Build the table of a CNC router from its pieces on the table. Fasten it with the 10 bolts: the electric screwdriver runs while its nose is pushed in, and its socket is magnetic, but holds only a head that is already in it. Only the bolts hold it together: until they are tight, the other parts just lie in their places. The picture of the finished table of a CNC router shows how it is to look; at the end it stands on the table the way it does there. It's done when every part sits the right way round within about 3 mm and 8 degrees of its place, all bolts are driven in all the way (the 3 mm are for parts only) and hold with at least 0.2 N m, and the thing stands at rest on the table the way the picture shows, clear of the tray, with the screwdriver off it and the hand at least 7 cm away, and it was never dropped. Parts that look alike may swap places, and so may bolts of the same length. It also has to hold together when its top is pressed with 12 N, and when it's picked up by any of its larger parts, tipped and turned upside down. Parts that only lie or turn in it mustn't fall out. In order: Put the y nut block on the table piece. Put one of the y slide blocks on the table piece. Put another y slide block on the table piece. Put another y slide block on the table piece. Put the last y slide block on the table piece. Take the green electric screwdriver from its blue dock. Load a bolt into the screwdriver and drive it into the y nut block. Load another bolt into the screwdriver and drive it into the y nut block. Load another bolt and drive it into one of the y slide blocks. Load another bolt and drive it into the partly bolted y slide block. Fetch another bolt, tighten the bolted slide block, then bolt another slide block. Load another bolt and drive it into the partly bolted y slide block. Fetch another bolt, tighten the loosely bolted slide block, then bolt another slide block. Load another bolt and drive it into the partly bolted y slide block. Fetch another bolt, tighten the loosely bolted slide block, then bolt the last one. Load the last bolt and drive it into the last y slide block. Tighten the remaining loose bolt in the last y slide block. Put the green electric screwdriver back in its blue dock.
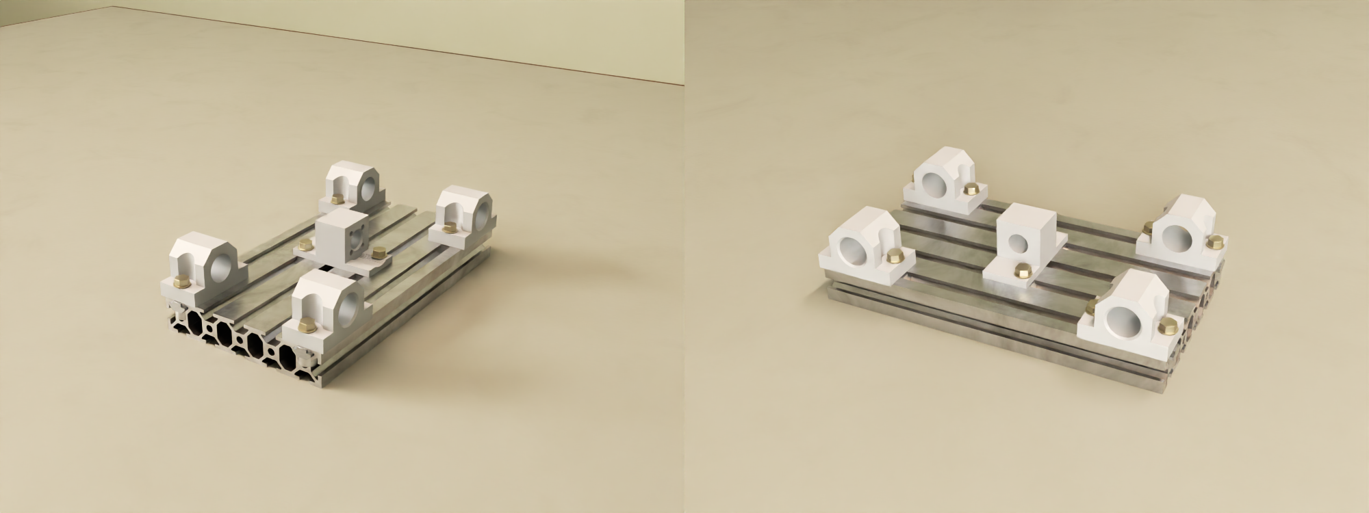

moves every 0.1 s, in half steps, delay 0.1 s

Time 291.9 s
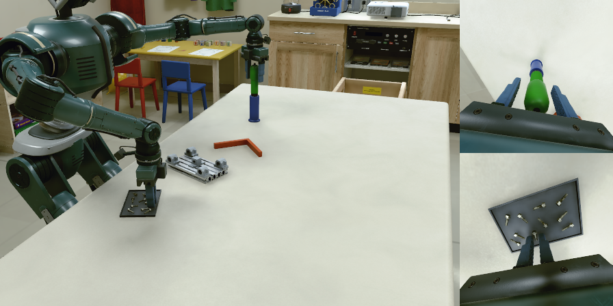C523 R445671552501600500506500600012e396579507 L521629729500600500563500422062e448580745

L500504500
hold
R500500500500500500488 L500500500500500500460
L500500500500500500460
L500500500500500500460
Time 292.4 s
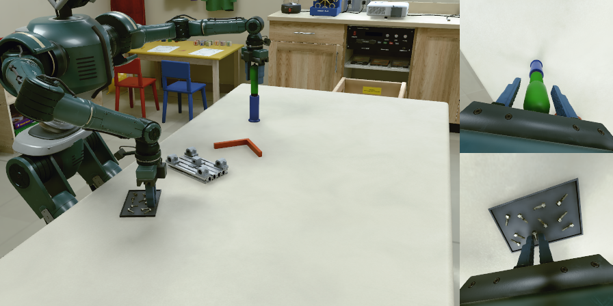C523 R445671552501600500506500600006e396578507 L521630729500600500563500422057e448581745

L500500500500500500460
L500500500500500500460
L500500500500500500490
L500500500500500500490
